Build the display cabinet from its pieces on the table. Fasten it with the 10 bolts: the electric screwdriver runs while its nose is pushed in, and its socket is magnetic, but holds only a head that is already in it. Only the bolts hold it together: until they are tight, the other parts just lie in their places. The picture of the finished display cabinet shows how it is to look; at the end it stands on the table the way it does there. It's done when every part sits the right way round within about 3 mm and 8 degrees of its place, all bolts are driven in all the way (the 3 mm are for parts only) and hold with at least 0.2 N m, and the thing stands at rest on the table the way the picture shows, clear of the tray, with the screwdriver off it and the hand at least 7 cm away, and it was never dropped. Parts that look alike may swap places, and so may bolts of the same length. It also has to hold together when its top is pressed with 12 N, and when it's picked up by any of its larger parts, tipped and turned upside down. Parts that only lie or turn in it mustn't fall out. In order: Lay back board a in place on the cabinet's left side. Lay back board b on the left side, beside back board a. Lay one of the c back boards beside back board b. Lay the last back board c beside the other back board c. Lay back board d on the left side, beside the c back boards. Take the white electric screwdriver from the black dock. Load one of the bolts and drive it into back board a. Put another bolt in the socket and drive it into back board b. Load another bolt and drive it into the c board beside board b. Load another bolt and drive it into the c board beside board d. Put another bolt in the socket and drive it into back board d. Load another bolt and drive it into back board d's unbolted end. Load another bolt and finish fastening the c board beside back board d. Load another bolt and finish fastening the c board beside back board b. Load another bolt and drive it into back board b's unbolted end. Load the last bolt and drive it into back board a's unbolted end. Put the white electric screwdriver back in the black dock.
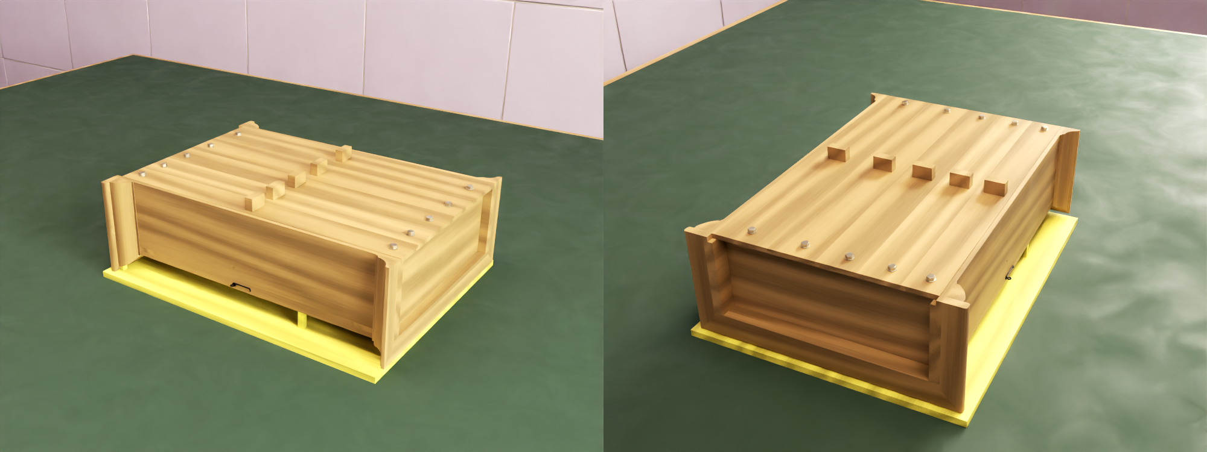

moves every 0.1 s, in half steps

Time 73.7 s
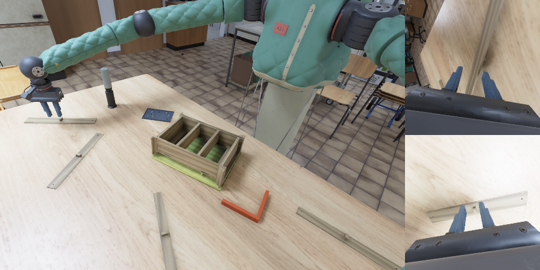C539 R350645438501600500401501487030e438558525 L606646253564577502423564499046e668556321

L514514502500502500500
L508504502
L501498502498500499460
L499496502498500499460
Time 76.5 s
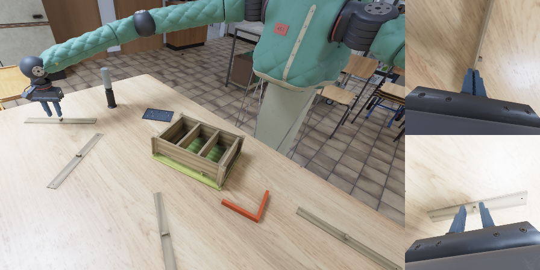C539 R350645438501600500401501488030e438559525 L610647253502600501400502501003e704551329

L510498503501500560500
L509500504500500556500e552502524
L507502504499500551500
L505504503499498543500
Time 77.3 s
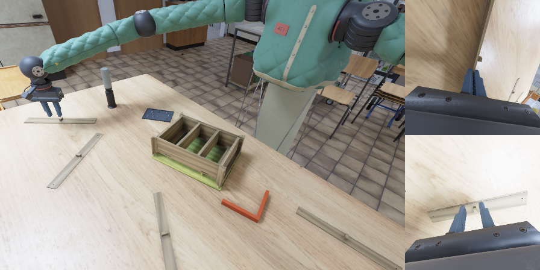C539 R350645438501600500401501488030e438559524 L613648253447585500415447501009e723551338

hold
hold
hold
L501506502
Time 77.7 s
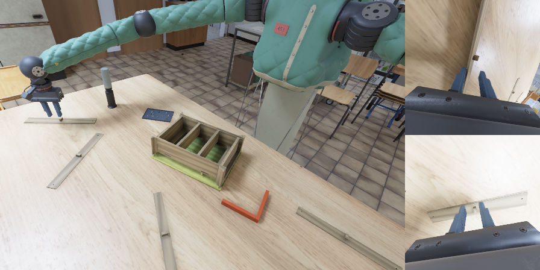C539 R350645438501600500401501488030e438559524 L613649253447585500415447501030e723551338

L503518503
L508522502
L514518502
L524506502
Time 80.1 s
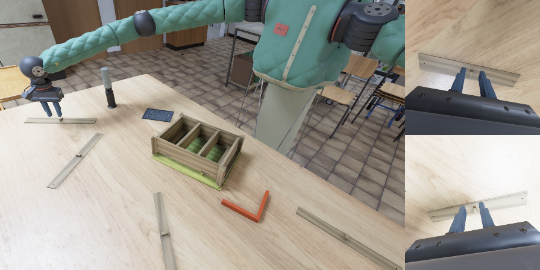C539 R350645438501600500401501488030e438559525 L621645245499600500500500400030e708551330

hold
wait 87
L499498502
L493504502
L487510503
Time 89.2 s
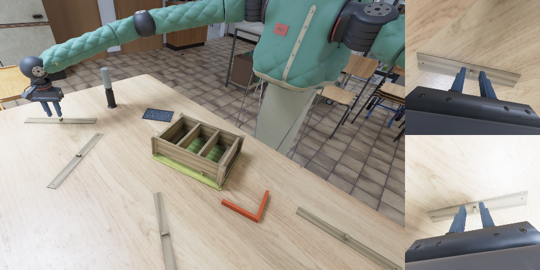C539 R350645438501600500401501488030e438559525 L620646245499600500499500400030e708551330

L481520501
L477528502
L479528503
L485526502
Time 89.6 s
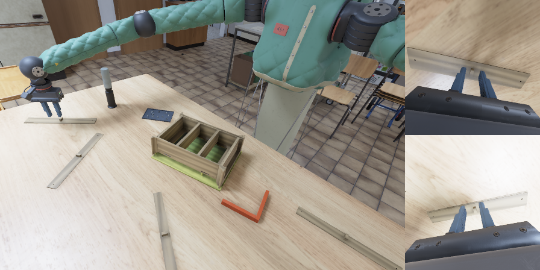C539 R350645438501600500401501488030e438559525 L616653245499600500500500400030e703555329

L490520506
L496512507
L501504504
hold
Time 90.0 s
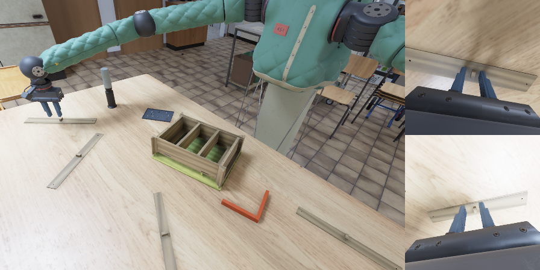C539 R350645438501600500401501488030e438559525 L615656245499600500500500400030e702557329

L499496502
L499496502500500500470
hold
hold
hold
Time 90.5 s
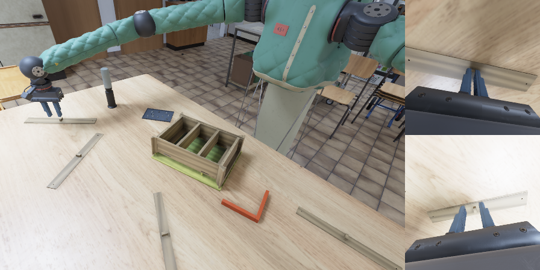C539 R350645438501600500401501488030e438559525 L615656245499600500500500400007e701557329

hold
hold
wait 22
L499492502
L501480502
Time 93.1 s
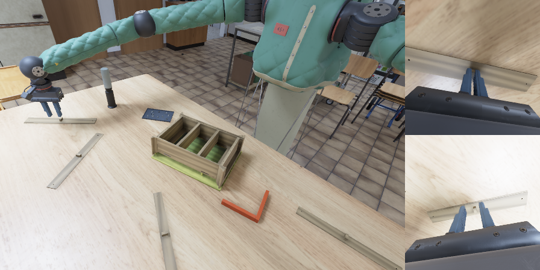C539 R350645438501600500401501488030e438559525 L615656245499600500500500400007e701557329

L501466504
L496450507e489486495
L487438517500502500500
L473434538500510500500
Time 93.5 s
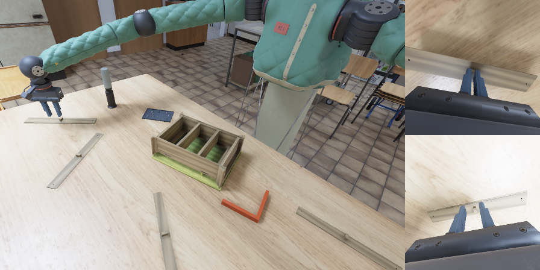C539 R350645438501600500401501488030e438558525 L613645248499600500498500400007e704552329

L458442557501516498500
L444452570500522500500
L436468578500526500500
L433478580500528500500e470502488
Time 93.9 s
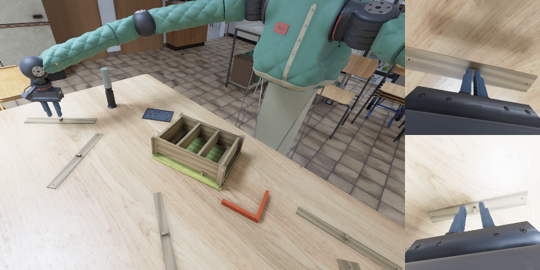C539 R350645438501600500401501488030e438558525 L600636263499600499480499402007e706550329

L436482578502528501500
L437484583502532501500
L438488587500534500500
L436490586500534500500
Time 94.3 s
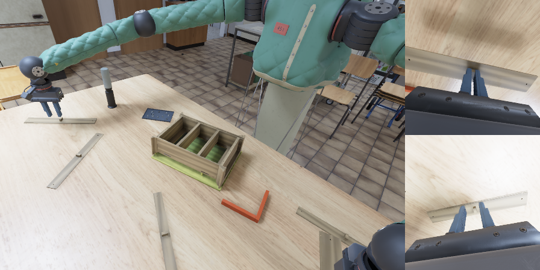C539 R350645438501600500401501488030e438559525 L586634281499600500457499410007e702550328

L436490584500536500500e452512485
L439488583500538500500
L437484583502538501500
L435484582502538501500
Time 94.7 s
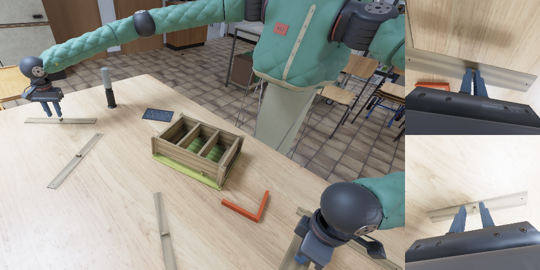C539 R350645438501600500401501488030e438559525 L572632299499600500433500426007e695552326

L434484584500540500500e438510486
L438486587500540500500
L442486584500538500500
L442488584500540500500
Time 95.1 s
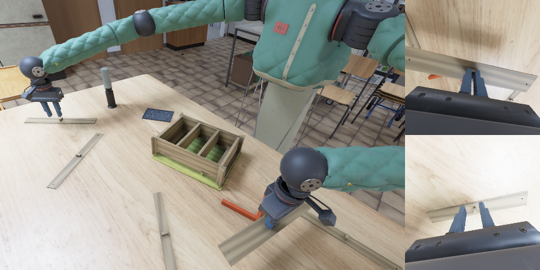C539 R350645438501600500401501488030e438558525 L558630318500600500414500449007e685553323

L441486582500540500500e429512487
L438484587502540501500
L438482585502540501500
L442486584500538500500
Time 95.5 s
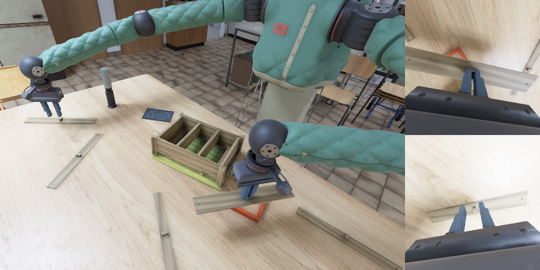C539 R350645438501600500401501488030e438559525 L545627334500600500403500475007e671555321

L444488580500538500500e416508496
L437484581500538500500
L434484578499536502500
L438490579502534501500
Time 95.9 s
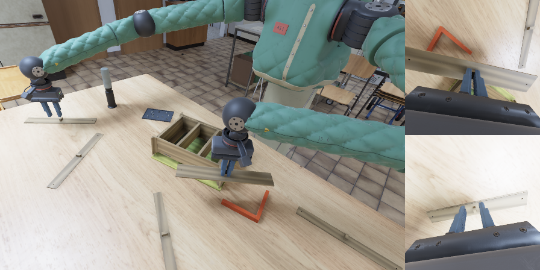C539 R350646439501600500401501488030e438558525 L529624354500600500400500507007e654557321

L439488581502534501500
L442488584499532502500e404506510
L443488588499530502500
L444488585500526500500
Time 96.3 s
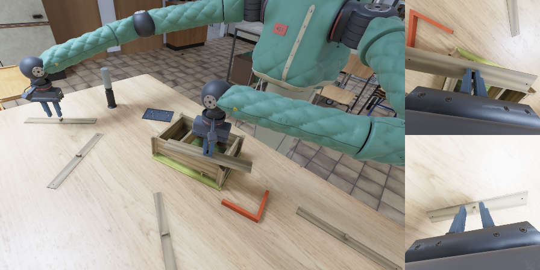C539 R350646439501600500401501488030e438559525 L517623371500600500404500528007e634558323

L448490579500524500500
L452496570500520500500
L459502560502516501500
L469512548501512502500
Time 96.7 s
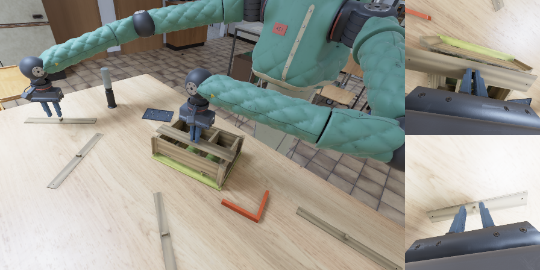C539 R350646438501600500401501488030e438559525 L505623388500600501410500544007e618560327

L479520532499508502500
L492522514e474510514
L498516506
L502506501
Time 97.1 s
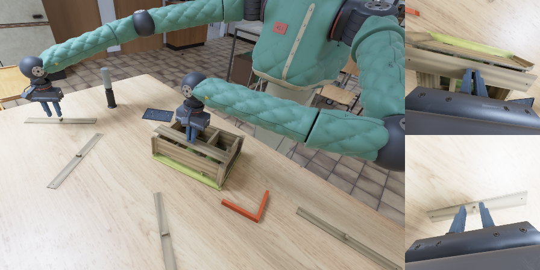C539 R350645439501600500401501488030e438558525 L503628391500600500411500546007e613562329

hold
hold
hold
hold
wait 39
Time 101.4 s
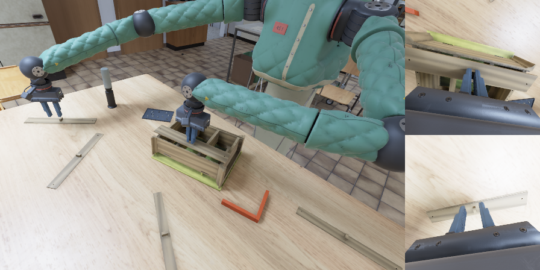C539 R350645439501600500401501488030e438558525 L503628391500600500411500546007e613562329

L502500499502500499500
L503502497508500494500
L503504495512500493500
L503504497514500493500
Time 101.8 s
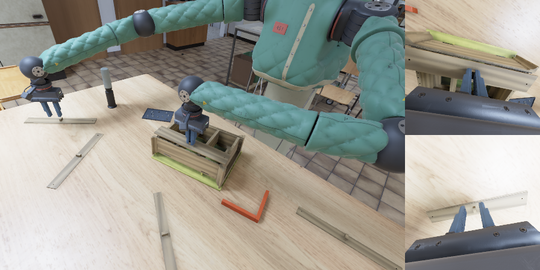C539 R350646439501600500401501488030e438558525 L503629390504600507411500546007e613563330

L504506499510500494500
L504510499
L502510499
L501504496
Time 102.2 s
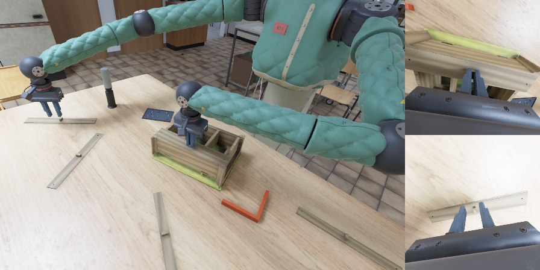C539 R350645439501600500401501488030e438558525 L503631390506599510411501547007e614565330

L499498496
L499496496498500501500
L497498497495500503500
L496498499493500502500
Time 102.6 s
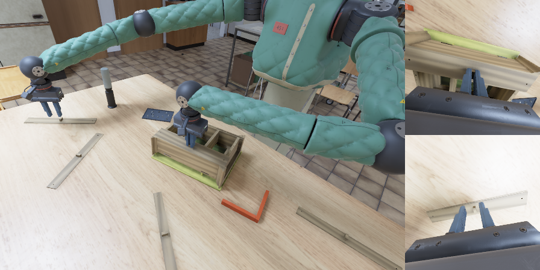C539 R350645439501600500401501488030e438558525 L503631390506599509412501547007e613565330

L496498499493500504500
L496498499490500506500
L498500499490500506500
L501500498492500506500
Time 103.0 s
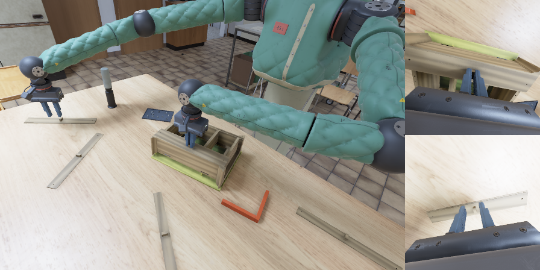C539 R350645438501600500401501488030e438558525 L502632390503600502412501547007e613564330

L504500499495500505500
L504500499495500503500
L504498501
L502500501
hold
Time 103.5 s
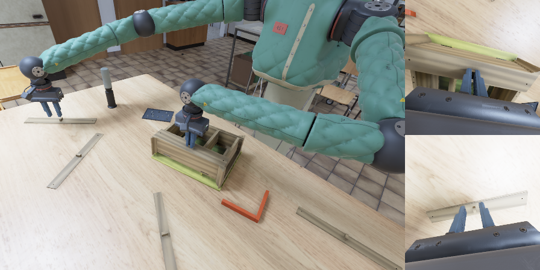C539 R350646439501600500401501488030e438558525 L502632390501600500412501547007e613564330

hold
hold
L502500501
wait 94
L502500501499500502523
hold
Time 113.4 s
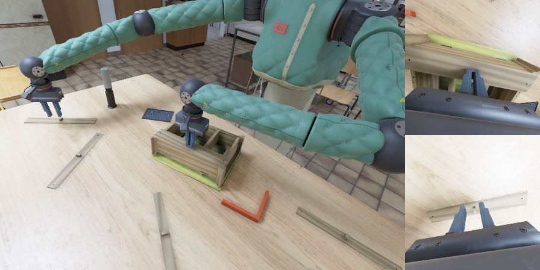C539 R350645439501600500401501488030e438558525 L502632390501600500412501547007e613564330

hold
hold
hold
R503498505 L504488501
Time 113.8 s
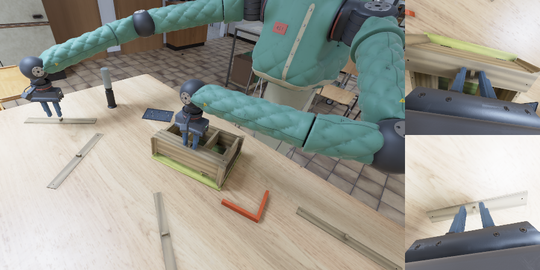C539 R350646439501600500401501488030e438558525 L502632390500600500412500547030e613564330

R503504511 L504476499
R501516519 L510464494
R499526527 L520452489
R499530527 L540454473
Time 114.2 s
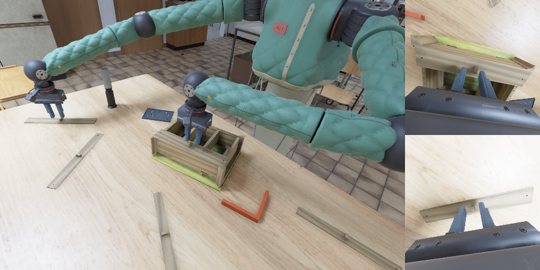C539 R349651443501600500401501488030e438560527 L505624388500600500412500547030e615561328

R498528522 L568468460500502500500
R502522515 L586488450e581484476
R504516507 L591500447500502500500
R504508501 L588508449500504500500
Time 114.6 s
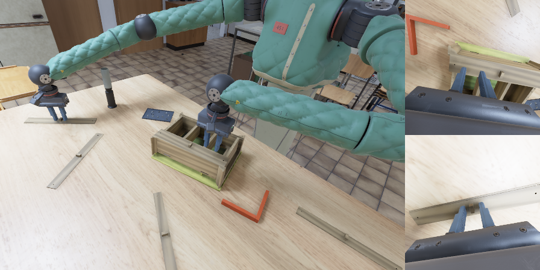C539 R349656446501600500401501488030e439563527 L523622377500600499413500548030e634557323

R502500501500500500470 L586514450501504498500
L588516449501504498500
L591514447500504500500
R504496501 L593512446500504500500
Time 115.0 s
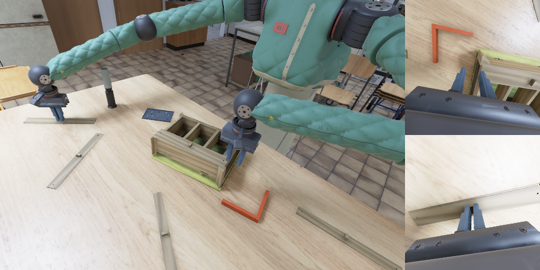C539 R349657446501600500401501488007e439563527 L543626365500600500414500551030e657556321

L595512445500504500500e597486501
L593514444500504500500
L591512446500504500500
L587510446500504500500
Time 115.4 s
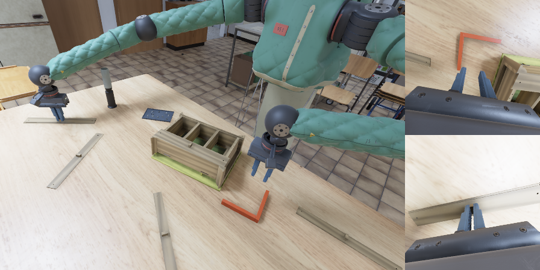C539 R349657446501600500401501488006e439564527 L560629355500600500416500554030e681552322

L593514446500504500500
L595514447500504500500e586480521
Re505504464 L591512447500504500500
L586512448500504500500
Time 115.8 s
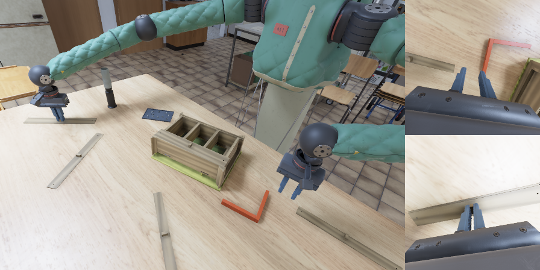C539 R349656446501600500401501488006e439564527 L582632341500600500418500557030e703547327

L585512452501504498500
L589514451501504498500
L593512446500504500500
L593516446
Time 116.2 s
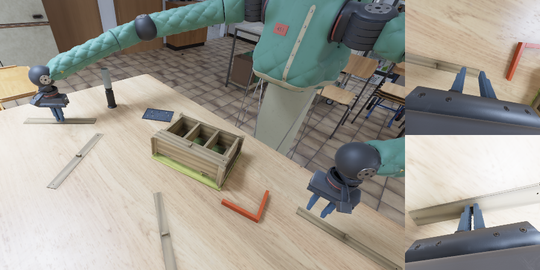C539 R349657445501600500401501488006e439563526 L602636329500600500419500559030e721542335

L589518451500502500500
L582518456500504500500
L572514461
L558514468
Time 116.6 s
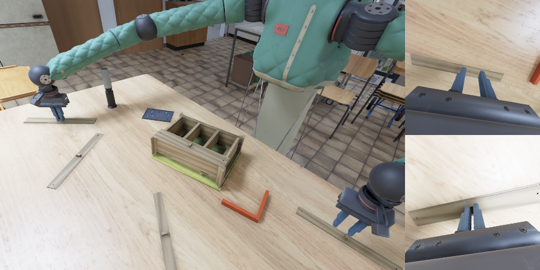C539 R349656446501600500401501488006e439563526 L619640319500600500421500561030e734538343

L547518471
L532520480500502500500e498496499
L518520488
L505514497
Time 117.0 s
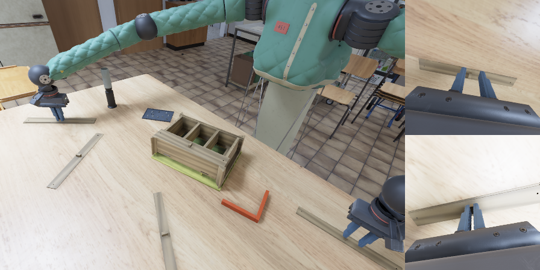C539 R349657446501600500401501488006e439562525 L625645315500600501421500561030e737536345

L502506501
hold
hold
hold
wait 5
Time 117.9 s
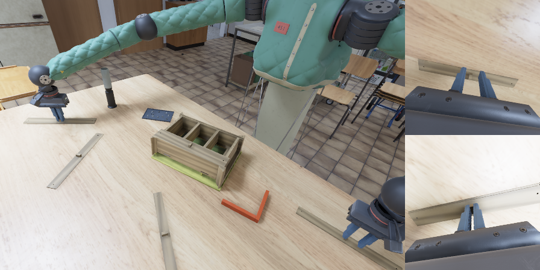C539 R349657446501600500401501488006e439563525 L625646315500600500421500561030e737537345

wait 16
R501492502
R501482502
R501468502
R506452500
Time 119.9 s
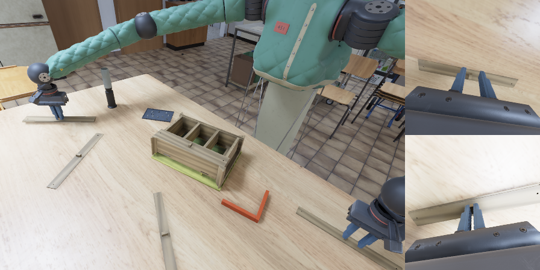C539 R349653446501600500401501488006e439561527 L625646315500600500421500561030e737537345

R520442495500498500500
R540434490500488500500
R560434485498478499500
R577444481498472499500
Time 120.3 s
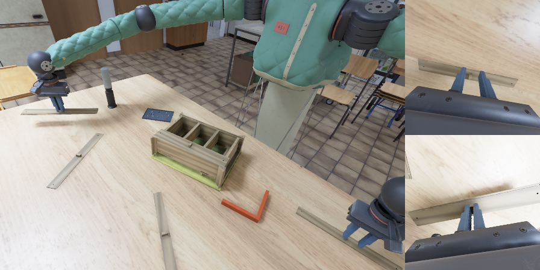C539 R355642444500600500402500481006e437554537 L625646315500600500421500561030e737537345

R589454476501466498500
R595468476501462498500
R597478476501460498500
R596482472501458498500
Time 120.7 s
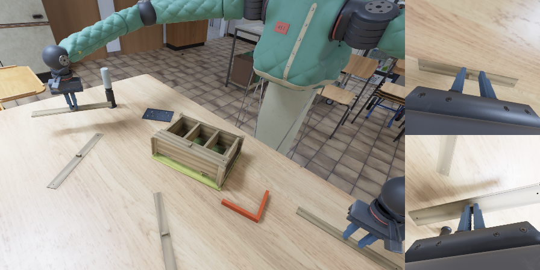C539 R377633438500600500412500453006e436551547 L625646315500600500421500561030e737537345

R597480468501454498500
R596486472501452498500
R600488475499450498500
R599484477499450498500
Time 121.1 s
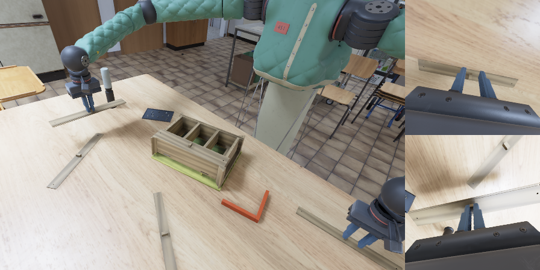C539 R398629432500600500434500425006e436550550 L625646315500600500421500561030e737537345

R599480479501450498500
R604478476501446498500
R604478476501446498500
R599482477500448500500
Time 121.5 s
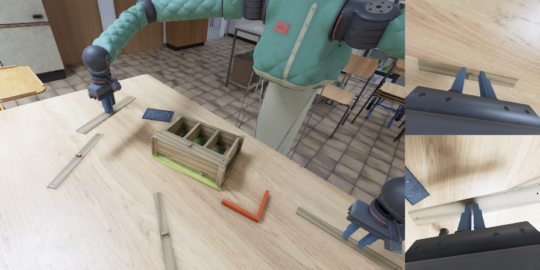C539 R420625427500600500469501405006e436549550 L625646315500600500421500561030e737537345

R599484477500446500500
R600486473501446498500
R597488470501448498500e498500454
R599492470501448498500
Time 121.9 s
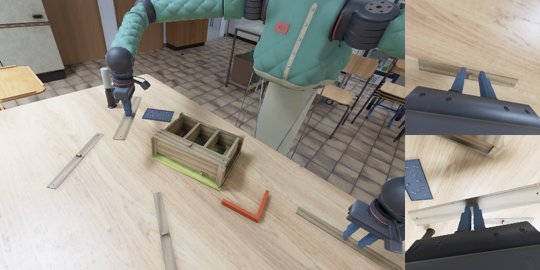C539 R442623420500600501510501400006e436548544 L625646315500600500421500561030e737537345

R596496474500450500500
R596496474498450499500
R598492472498450499500
R598494472501454498500
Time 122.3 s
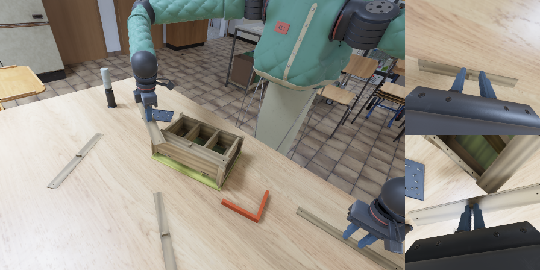C539 R463622414500600500547500412006e436550535 L625646315500600500421500561030e737537345

R598496472501456498500e504504431
R602496475500456500500
R599496479500460500500
R598500481501464498500
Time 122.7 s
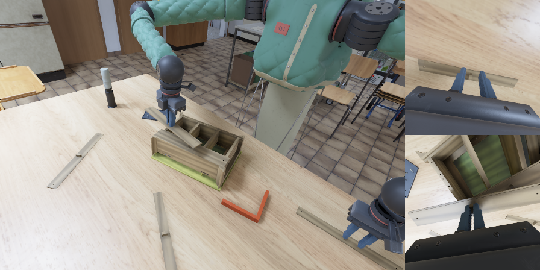C539 R484621407500600501573501432006e437550522 L625646315500600500421500561030e737537345

R594504481500468500500 L499496504
R584506481500472500500
R569508483500478500500
R553514487499484498500
